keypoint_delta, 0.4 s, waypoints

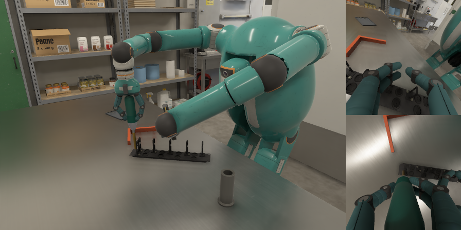R -161 338 871, 5 100 2, 100 -5 3, 26, tips 0 -22 145, 12 20 146, -12 21 146. L -1 396 870, 8 47 88, 97 -23 3, 8, tips 0 13 146, 12 -12 147, -12 -12 147. Base. Camera 1259, -1 36 93, 100 2 0

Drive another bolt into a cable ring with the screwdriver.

R501502499516500500486501499t500527487i500480493m500479492 L500500500505499500496501500t500500500i500500500m500500500 B500500500
